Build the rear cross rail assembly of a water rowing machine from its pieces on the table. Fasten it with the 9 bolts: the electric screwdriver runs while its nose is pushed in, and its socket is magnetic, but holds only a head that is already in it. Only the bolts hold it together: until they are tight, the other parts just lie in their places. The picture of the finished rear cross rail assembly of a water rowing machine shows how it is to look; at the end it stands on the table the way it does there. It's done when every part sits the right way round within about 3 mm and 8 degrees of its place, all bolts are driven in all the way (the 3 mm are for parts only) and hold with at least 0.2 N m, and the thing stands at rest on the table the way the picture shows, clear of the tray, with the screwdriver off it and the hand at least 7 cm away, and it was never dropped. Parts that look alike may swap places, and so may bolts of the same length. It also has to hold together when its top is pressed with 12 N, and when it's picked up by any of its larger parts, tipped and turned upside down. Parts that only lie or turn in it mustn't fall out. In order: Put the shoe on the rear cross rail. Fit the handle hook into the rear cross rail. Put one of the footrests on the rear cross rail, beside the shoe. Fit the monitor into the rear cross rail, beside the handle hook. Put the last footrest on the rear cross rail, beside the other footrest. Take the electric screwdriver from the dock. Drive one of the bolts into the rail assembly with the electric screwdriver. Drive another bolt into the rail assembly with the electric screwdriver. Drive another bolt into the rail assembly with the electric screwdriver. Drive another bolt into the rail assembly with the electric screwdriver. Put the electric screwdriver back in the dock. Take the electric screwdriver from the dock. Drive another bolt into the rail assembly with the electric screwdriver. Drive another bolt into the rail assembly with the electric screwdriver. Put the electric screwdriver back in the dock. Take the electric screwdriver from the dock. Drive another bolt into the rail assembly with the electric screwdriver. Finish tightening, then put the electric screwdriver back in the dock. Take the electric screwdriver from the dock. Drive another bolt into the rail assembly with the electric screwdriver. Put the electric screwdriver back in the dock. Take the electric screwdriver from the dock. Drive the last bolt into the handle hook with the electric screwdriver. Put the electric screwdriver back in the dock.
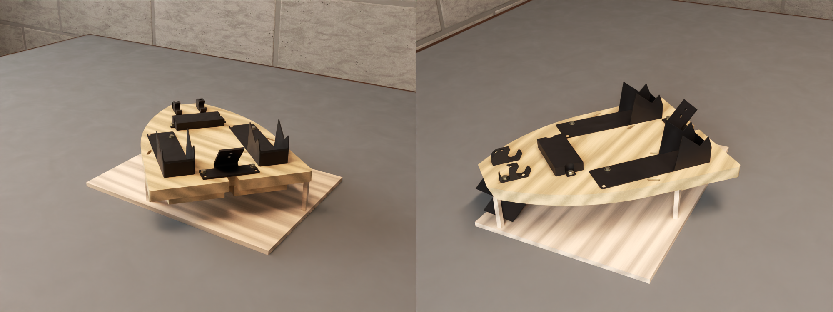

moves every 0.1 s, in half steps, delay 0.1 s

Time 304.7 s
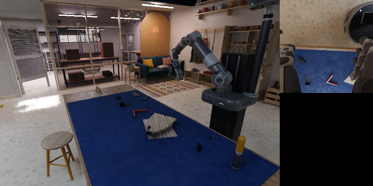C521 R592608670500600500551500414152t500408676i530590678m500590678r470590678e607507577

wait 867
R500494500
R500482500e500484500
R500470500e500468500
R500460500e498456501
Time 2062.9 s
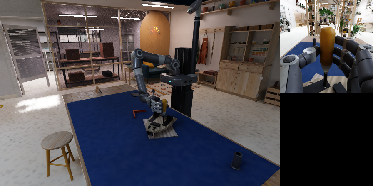C521 R541626510551494414414500449028t500474674i530526678m500526678r470526678e491540609

R500500500
hold
hold
hold
hold
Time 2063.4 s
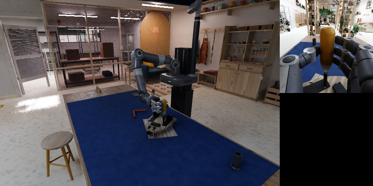C521 R541627510551494414414500449028t500474674i530526678m500526678r470526678e491541609

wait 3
R500500500
R500504500
R500506500
R500508500
R500508500
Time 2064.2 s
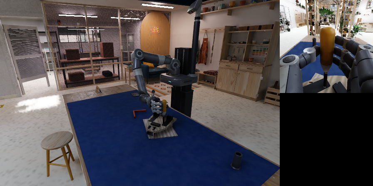C521 R541628510551494414414500449028t500474674i530526678m500526678r470526678e491542608

R501506502
R501508502
hold
R500504500500500500500
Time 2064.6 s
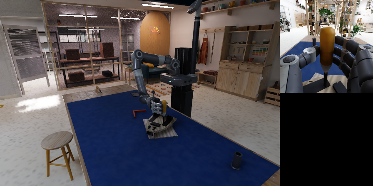C521 R541629510551494414414500449028t500474674i530526678m500526678r470526678e491543608

hold
R500506500
hold
hold
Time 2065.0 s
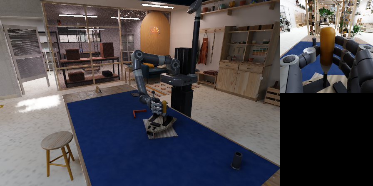C521 R541629510551494414414500449029t500474674i530526678m500526678r470526677e491543608

R501504502
hold
hold
R500504500
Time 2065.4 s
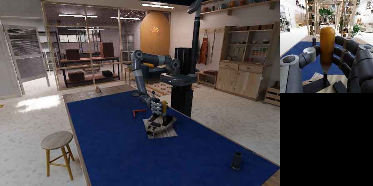C521 R542629510551494414414500449028t500475674i530526678m500526678r470526678e491544608

Ri500485495
Rt500520492i500483494m500484494r500485495e482524538
Rt500522491i500485495m500485495r500487496
hold
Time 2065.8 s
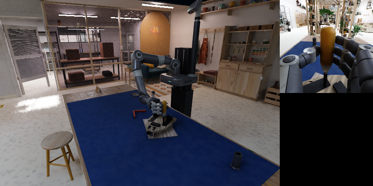C521 R542629510551494414414500449029t500475674i530527678m500526678r470526678e489546613

R500504500m500486496
hold
R497502503500498500500
R497498500500492500500t500521492i500483494m500484494r500486495
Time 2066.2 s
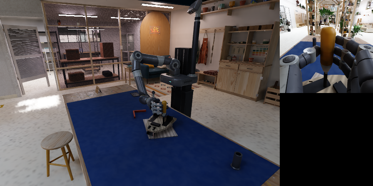C521 R542629510551493414414500449028t500477673i530528679m500528679r470527678e489546613

R499496498501492502500r500485495
R499494498i500484495m500485495r500486496
R500488500498500501500i500485495
R500478500r500487496
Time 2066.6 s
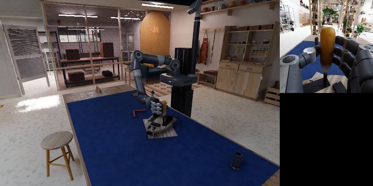C521 R541629510555495417416500445029t500475674i530526678m500526678r470526678e489544612

R501474502t500523491m500486496
R500480503
R498484501
R498488501
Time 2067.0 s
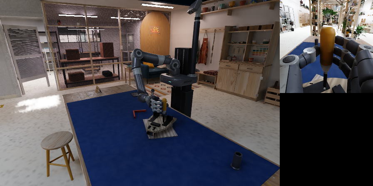C521 R541624510555494416416499445029t500474674i530526678m500526678r470526678e490540613

hold
hold
R500498500
hold
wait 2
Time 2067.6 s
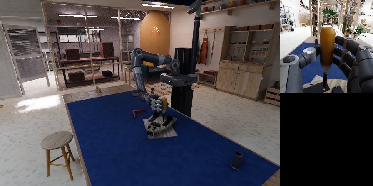C521 R541623510555494416416499445029t500474674i530526678m500526678r470526678e490540613

hold
hold
hold
hold
hold
hold
hold
hold
hold
hold
hold
hold
hold
hold
hold
hold
hold
hold
hold
hold
hold
hold
hold
hold
hold
hold
hold
hold
hold
hold
Ri500486496
hold
hold
hold
hold
hold
hold
hold
hold
hold
hold
hold
hold
hold
hold
hold
hold
hold
hold
hold
hold
hold
hold
hold
hold
hold
hold
hold
hold
hold
hold
hold
hold
hold
hold
hold
hold
hold
hold
hold
hold
hold
hold
hold
hold
hold
hold
hold
hold
hold
hold
hold
hold
hold
hold
hold
hold
hold
hold
Rm500487496
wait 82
Rr500486495
hold
hold
Rr500487496
hold
hold
hold
hold
hold
hold
hold
hold
hold
hold
hold
hold
hold
hold
hold
hold
hold
hold
hold
hold
hold
Rm500487497
hold
hold
